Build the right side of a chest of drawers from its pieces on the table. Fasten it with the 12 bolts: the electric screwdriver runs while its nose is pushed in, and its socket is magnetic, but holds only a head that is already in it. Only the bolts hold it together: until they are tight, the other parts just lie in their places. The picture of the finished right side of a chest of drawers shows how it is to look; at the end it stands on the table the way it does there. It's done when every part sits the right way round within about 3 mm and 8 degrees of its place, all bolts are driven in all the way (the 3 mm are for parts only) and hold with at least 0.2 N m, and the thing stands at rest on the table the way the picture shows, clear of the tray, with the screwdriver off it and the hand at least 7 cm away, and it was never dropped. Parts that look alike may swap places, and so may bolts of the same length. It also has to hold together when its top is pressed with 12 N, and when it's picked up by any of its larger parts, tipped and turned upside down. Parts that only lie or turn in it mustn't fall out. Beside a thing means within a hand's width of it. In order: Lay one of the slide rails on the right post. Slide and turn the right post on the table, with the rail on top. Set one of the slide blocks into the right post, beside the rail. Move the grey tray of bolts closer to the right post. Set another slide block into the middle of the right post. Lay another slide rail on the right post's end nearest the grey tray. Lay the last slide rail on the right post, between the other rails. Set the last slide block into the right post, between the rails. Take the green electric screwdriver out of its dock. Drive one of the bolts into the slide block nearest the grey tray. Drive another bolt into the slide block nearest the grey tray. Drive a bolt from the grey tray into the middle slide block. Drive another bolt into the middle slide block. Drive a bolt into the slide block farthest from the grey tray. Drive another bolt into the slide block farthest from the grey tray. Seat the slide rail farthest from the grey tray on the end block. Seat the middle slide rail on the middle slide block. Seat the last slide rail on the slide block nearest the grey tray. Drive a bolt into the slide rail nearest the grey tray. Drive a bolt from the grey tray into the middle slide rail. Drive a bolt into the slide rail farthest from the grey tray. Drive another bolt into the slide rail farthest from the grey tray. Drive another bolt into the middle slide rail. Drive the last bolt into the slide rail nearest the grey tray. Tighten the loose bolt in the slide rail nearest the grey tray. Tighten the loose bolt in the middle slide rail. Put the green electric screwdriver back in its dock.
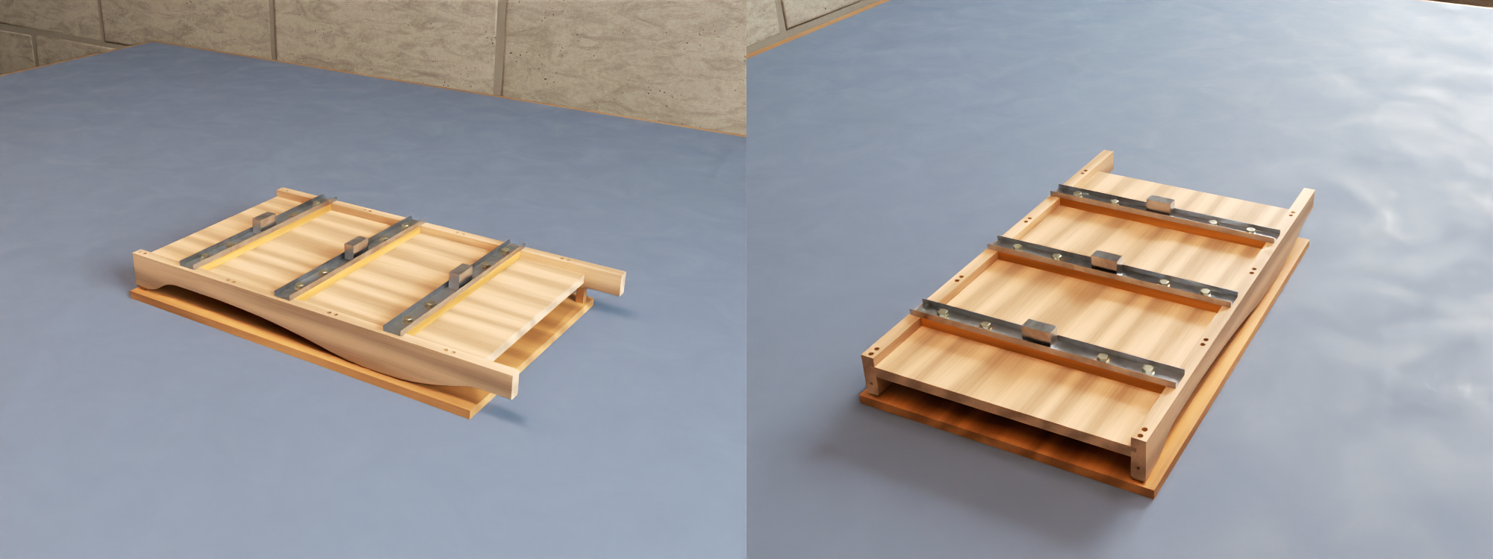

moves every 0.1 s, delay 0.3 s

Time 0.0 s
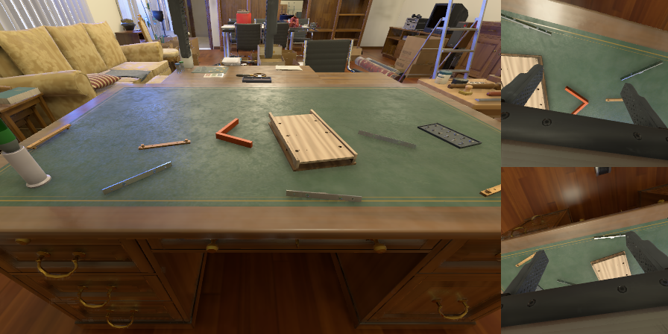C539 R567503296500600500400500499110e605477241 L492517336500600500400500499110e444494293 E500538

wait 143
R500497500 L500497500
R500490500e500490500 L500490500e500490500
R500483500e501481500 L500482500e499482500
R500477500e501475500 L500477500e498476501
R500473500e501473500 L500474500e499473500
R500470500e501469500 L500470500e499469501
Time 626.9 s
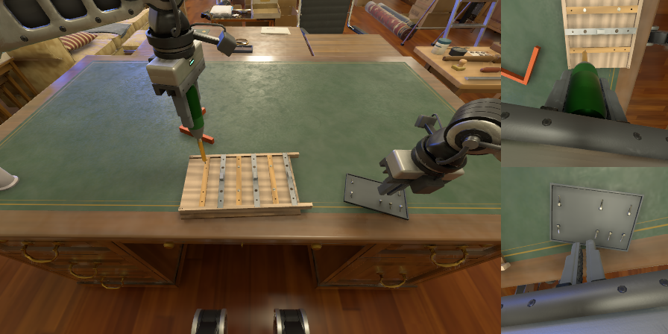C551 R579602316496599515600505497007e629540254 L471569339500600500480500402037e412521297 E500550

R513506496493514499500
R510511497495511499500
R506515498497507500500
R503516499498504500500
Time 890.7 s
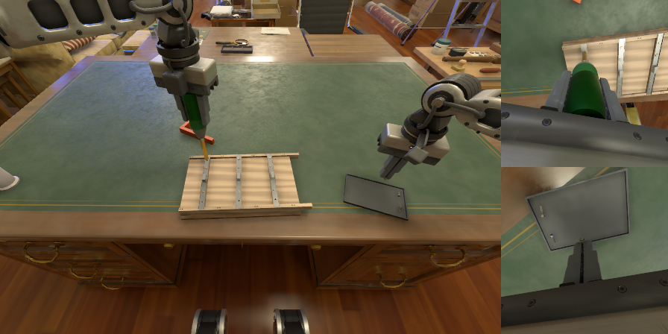C551 R584604330498600498407499536001e622544269 L471575345501600499595499470037e415518299 E500550

R453498500492514510500 L502499500
R452498500493514510500 L501499501
R452498498493515510500 L499499501
R452499497493515510500
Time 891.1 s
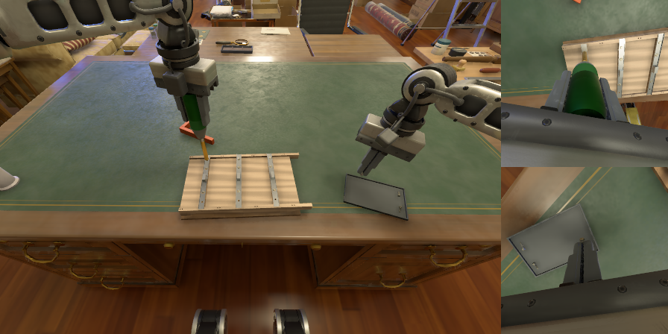C551 R567601329485598491415492553001e617546276 L471575345501600499595499470037e415518298 E500550

R452499498493515510500e486508512 L500500499
R452498500493515510500 L501500498
R452498501493514510500 L502499499
R453499500493514510500 L502499501
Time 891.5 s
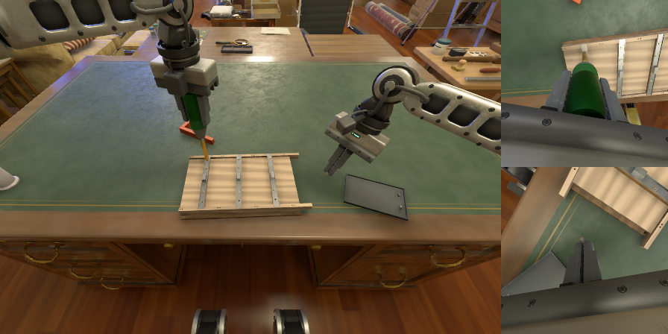C551 R546600329468594485431488571001e611551282 L471575345501600499595499470037e415519299 E500550

R455499500493515510500 L500499501
R456499501493515510500 L498499500
R455499503494515510500 L498500498
R453498503494515510500
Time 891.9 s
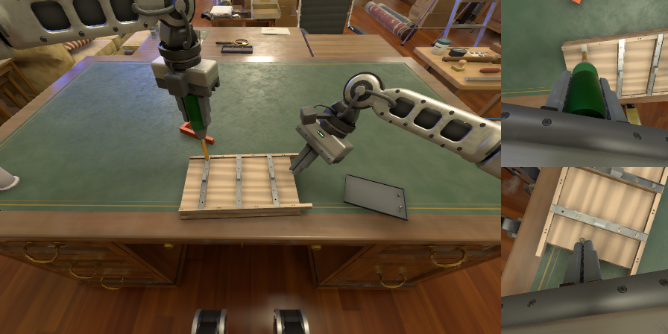C551 R525600328452586484450488586001e603555287 L471575345500600500595499470037e416519299 E500550

R454498501493515510500
R456499500493514510500 L500500500
R462501500495512508500 L500501500
R468503501496510507500 L500502499
